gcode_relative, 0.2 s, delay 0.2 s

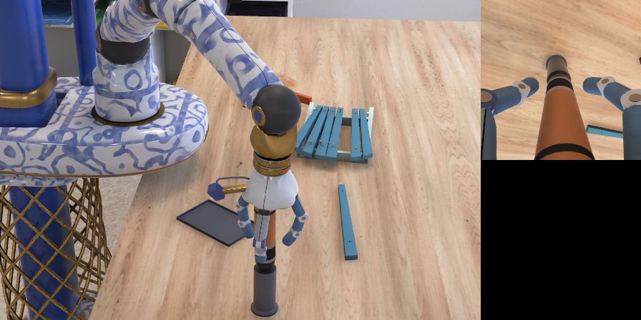R 383 -466 144, -5 7 -100, 17 98 6, 58, tips 0 -37 147, 32 19 147, -32 19 147. Base. Camera 420 -1568 903, -6 87 -48, 100 7 0

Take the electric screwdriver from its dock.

G91 G1 X0.1 Y-0.1 Z-1.4 A0.0 B0.0 C0.0 S51.2
M100 (thumb) 0.0 5.0 -0.1
M100 (index) -4.3 -2.5 -0.1
M100 (middle) 4.7 -2.7 0.2
